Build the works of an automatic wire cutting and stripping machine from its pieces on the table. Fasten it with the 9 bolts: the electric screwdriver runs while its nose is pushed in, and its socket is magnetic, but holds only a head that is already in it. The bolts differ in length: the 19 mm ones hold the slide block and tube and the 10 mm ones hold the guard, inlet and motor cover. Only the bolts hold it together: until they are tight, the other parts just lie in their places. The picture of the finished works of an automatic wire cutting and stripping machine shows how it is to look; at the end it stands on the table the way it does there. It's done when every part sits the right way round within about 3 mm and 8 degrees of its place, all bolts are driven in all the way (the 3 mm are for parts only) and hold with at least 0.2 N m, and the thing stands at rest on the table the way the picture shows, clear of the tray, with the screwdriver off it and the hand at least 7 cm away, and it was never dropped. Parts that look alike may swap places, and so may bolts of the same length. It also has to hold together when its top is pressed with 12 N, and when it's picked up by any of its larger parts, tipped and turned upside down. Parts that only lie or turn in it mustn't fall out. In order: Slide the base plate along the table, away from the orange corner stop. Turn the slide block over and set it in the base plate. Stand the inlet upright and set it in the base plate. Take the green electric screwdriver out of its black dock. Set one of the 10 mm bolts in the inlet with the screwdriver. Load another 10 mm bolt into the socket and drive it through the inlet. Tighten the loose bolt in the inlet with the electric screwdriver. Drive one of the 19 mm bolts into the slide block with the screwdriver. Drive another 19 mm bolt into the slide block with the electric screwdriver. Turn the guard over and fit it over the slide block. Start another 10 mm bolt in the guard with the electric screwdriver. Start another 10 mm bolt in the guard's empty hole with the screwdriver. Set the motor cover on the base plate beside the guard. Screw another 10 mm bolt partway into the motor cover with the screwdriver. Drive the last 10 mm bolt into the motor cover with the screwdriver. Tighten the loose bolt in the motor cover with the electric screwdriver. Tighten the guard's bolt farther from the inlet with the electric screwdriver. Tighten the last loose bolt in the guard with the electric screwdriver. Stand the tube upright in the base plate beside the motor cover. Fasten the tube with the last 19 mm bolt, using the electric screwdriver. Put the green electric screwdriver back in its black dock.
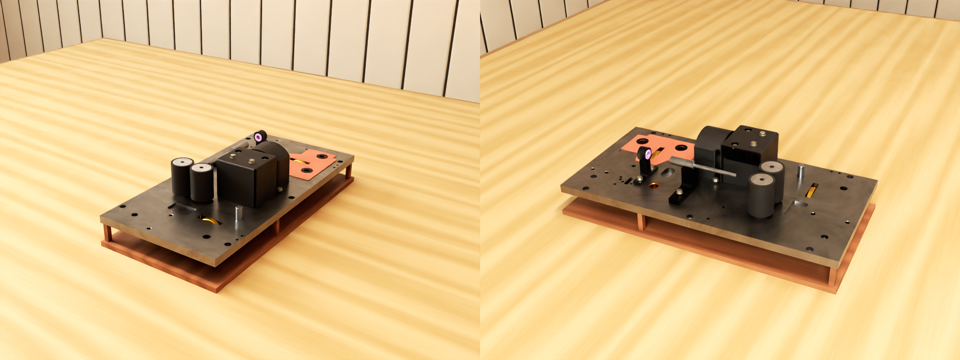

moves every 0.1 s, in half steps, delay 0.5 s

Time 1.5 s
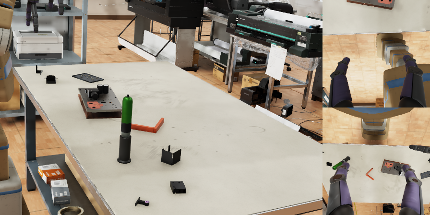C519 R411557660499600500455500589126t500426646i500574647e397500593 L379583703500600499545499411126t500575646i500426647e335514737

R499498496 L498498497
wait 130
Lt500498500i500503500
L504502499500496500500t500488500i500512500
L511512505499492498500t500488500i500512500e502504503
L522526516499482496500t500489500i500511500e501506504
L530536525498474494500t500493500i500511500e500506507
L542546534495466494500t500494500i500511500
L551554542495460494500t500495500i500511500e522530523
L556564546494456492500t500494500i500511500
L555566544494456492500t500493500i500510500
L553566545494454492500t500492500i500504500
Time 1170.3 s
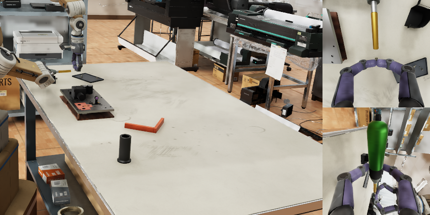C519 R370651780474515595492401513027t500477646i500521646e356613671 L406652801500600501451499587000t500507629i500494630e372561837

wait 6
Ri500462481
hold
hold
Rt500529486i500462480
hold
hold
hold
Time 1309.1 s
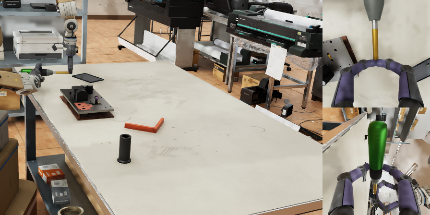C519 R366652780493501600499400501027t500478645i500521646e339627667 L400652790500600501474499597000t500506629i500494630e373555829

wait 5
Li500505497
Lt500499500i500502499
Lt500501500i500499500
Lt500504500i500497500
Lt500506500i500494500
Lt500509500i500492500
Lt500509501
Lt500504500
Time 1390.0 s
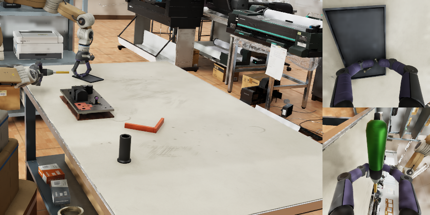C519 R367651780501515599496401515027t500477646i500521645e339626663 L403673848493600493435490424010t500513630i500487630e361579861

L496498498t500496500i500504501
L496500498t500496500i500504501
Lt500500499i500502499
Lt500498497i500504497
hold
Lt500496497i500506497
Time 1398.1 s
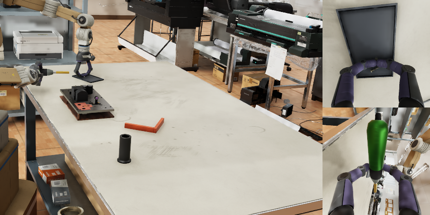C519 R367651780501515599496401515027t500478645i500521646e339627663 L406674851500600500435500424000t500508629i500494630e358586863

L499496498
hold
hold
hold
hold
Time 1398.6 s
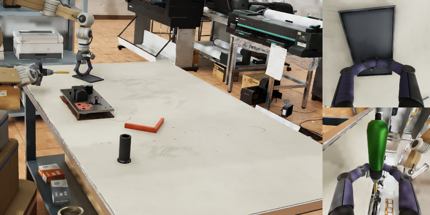C519 R367651780501515599496401515027t500478645i500521646e339627663 L406672851500600500435500424000t500508629i500494630e358585863

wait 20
L496494498
L496490498
L502484496500504500500
L508480494500510500500
L519476489500522500500
L530474483500536500500
L544474475501550502500
L553478464501562502500
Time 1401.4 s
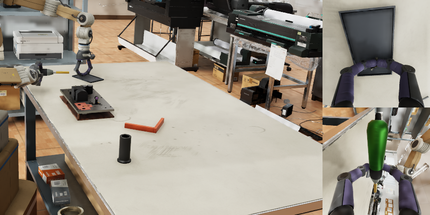C519 R367651780501515599496401515027t500478645i500521646e339627663 L406672851500600500435500424000t500508629i500494630e358585863

L554478455502568499500e552474388
L546478454502570499500e541476383
R497496500 L537474453500570497500e528480400
L528474450502570499500
L512478442502570499500t500497499e508486457
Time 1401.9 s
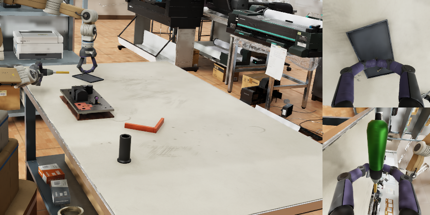C519 R367651780501515599496401515027t500478645i500521646e339627663 L413667848499600500418499442000t500508629i500494630e364581856

L496482436502570499500
L482482431500570500500
L471478427500568500500
L462478421500568500500
L455480421498568501500
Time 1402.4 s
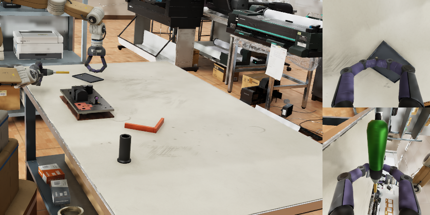C519 R367651780501515599496401515027t500478645i500521646e339626663 L425662836499600500400499501000t500508629i500494630e373575830

L448482419500566503500e501472492
L445482414500564503500
L447480415498560501500
L452482424498552501500
L460486438498540501500
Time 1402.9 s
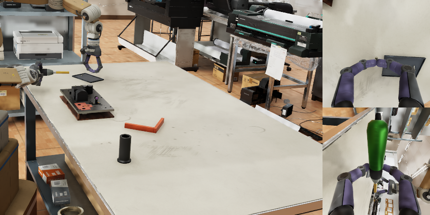C519 R367651780501515599496401515027t500478645i500521646e339627663 L422657818501600502419500559000t500507629i500494630e373568833

L469490458501528502500
L482492476500516500500
L490494490
L496496498498500501500
hold
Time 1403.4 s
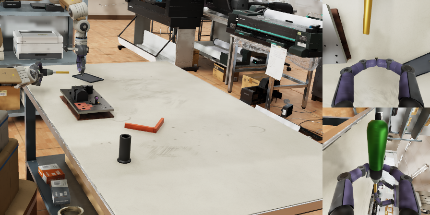C519 R367651780501515599496401515027t500478645i500521646e339627663 L410653797501600501463499593000t500507629i500494630e373561831

hold
hold
hold
hold
hold
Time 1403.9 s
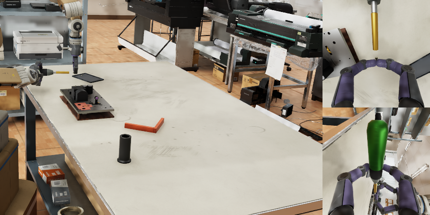C519 R367651780501515599496401515027t500478645i500521646e339627663 L406652791500600501476499597000t500507629i500494630e374560828

hold
hold
hold
Ri500463482
hold
hold
Rt500530486i500463481
hold
Rt500529486
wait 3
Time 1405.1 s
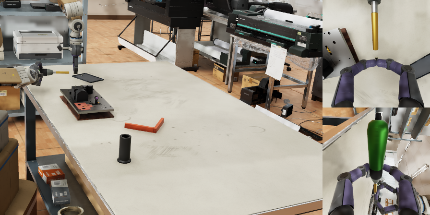C519 R367651780501515599496401515027t500478645i500522646e339627663 L406652791500600501475499597000t500507629i500494630e374560828

Li500506497
hold
hold
hold
hold
hold
hold
Li500505496
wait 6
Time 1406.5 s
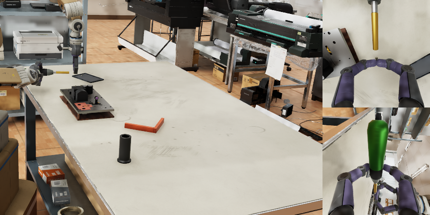C519 R367651780501515599496401515027t500478645i500522646e339627663 L406652791500600501475499597000t500507630i500494631e374560828

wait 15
L496498501
L492498499
L488496497
L485496496
L482498496
L483500497
L486498498
L490498497
L493496498
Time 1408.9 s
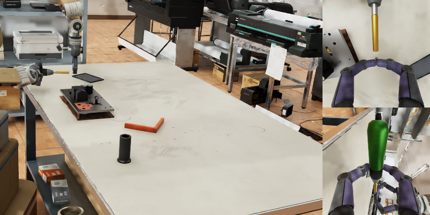C519 R367651780501515599496401515027t500478645i500522646e339627663 L405652791500600501475499597000t500507630i500494630e374560828

L493496498
hold
hold
hold
hold
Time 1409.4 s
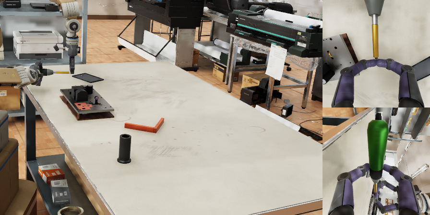C519 R367651780501515599496401515027t500478645i500522646e339627663 L402652790500600501475499597000t500507630i500494630e373560829

Ri500462481
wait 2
L494498499
hold
L490496497
R498496501493500498500
R498494501476500495500 Li500506496
R500492503464500492500
R498492501461500491500
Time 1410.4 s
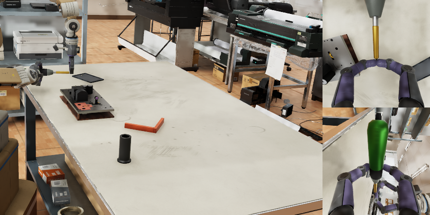C519 R367651780501515599496401515027t500478645i500522646e339627663 L401652790500600501475499597000t500507630i500494630e373560830

R498492501460500489500
R498490501459500491500
R498490501459500491500
R498492501459500491500
R497494502459500491500
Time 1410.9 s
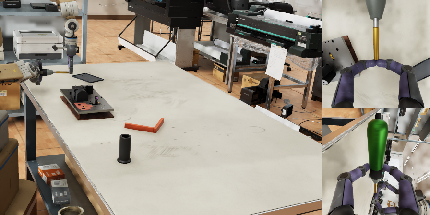C519 R366651780502529596493404529027t500478645i500522646e342625662 L401652789500600501475499597000t500508630i500494630e373560830

R498492504459500491500
R497492502459500491500i500462480
R497492502459500491500
R497494502467500492500 L494496499
hold
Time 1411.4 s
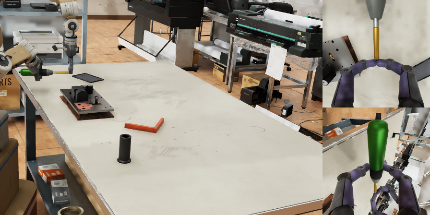C519 R366651780505560580486421560027t500478645i500522646e355616670 L400652789500600501475499597000t500507630i500494630e373560830

R499496498493502498500 L494498499
hold
R500494497
hold
hold
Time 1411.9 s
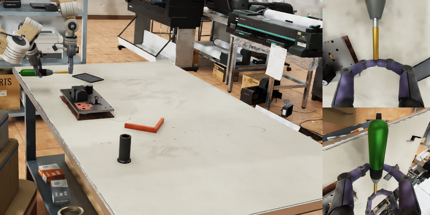C519 R366651781511582556480446582027t500478645i500522646e365602690 L400652789500600501475499597000t500507630i500494630e373560830

hold
hold
hold
hold
hold
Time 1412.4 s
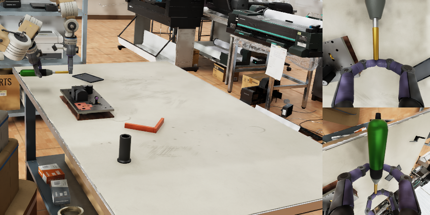C519 R366651781512584554480449584027t500478645i500522646e365601692 L400652789500600501475499597000t500507630i500494630e373560830

hold
hold
hold
L497496500
L501496502
L507496502
L510496503
L508496501
L506496501
L503498500
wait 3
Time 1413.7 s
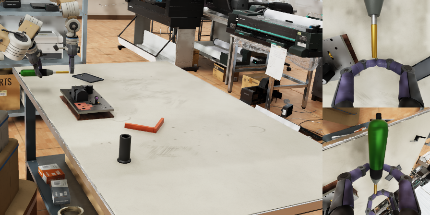C519 R366651781512584554480449584027t500478645i500522646e365600692 L402652790500600501475499597000t500508630i500494630e373560830

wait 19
Rt500528487
hold
hold
hold
hold
hold
hold
hold
hold
hold
hold
hold
hold
Ri500461479
hold
hold
hold
R495496496501498502500e505490494
R492494496500496503500
R488494494500496503500e508482494
R485494493499496506500
R488494494
